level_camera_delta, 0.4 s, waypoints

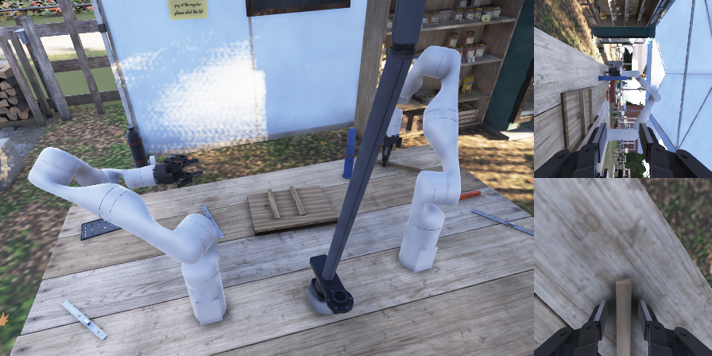R 511 809 1305, 0 100 0, 43 0 90, 42. L -301 643 1037, 97 -1 24, 0 -100 -1, 44. Camera 1596, -3 56 83, 100 5 0

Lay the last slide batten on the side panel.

R501500500500500500459 L500500500500500500500
